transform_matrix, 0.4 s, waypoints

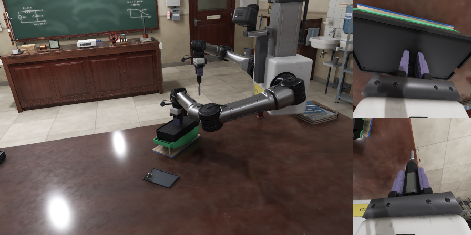R 370 -371 324, 0 -1 -100, 14 -99 1, 29. L 538 -62 127, 7 -6 -100, -64 -77 0, 17. Base. Camera 592 1327 779, -3 -91 -41, -100 6 -6
right matrix: 0.990 0.139 0.001 0.370 0.139 -0.990 -0.008 -0.371 -0.001 0.008 -1.000 0.324; gripper: 0.029
left matrix: 0.765 -0.640 0.075 0.538 -0.637 -0.769 -0.061 -0.062 0.097 -0.001 -0.995 0.127; gripper: 0.017
base: 0.000 0.000 0.000

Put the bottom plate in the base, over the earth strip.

right matrix: 0.990 0.139 0.000 0.369 0.139 -0.990 -0.008 -0.371 -0.001 0.008 -1.000 0.325; gripper: 0.000
left matrix: 0.764 -0.640 0.079 0.537 -0.638 -0.769 -0.054 -0.062 0.095 -0.009 -0.995 0.125; gripper: 0.032
